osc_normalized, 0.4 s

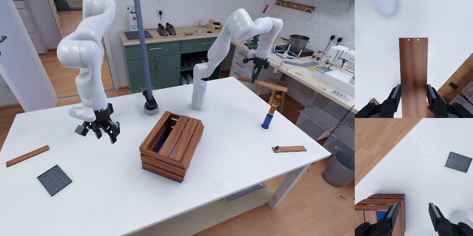R 471 -280 303, 1 -1 -100, -67 -74 0, 59. L 212 626 259, 0 1 -100, -62 79 0, 48. Camera 1016 -216 807, -71 29 -64, 36 93 3

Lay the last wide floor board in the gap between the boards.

[0.000, 0.000, 0.000, 0.000, 0.000, 0.000, -0.37, 0.385, -0.209, 0.126, 0.007, 0.001, -0.222, 0.09]
